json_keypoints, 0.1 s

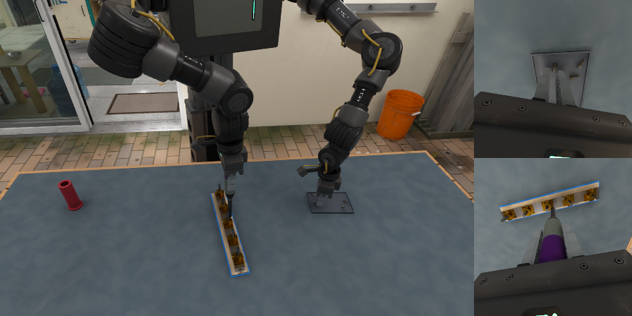R 449 -120 198, 0 0 -100, -99 13 0, 31. L 485 200 29, -1 0 -100, -79 61 0, 12. Camera 1005 -327 777, -71 29 -64, 37 93 1
{"right": {"points": [449.2, -119.4, 317.6, 474.2, -123.1, 197.6, 423.2, -116.3, 197.7]}, "left": {"points": [486.1, 199.8, 148.6, 472.8, 209.4, 28.7, 497.9, 190.2, 28.6]}}

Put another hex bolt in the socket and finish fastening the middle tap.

{"right": {"points": [448.3, -120.2, 316.7, 457.8, -122.0, 196.6, 437.6, -119.3, 196.7]}, "left": {"points": [484.9, 199.8, 139.7, 472.3, 209.5, 19.7, 497.3, 190.2, 19.7]}}
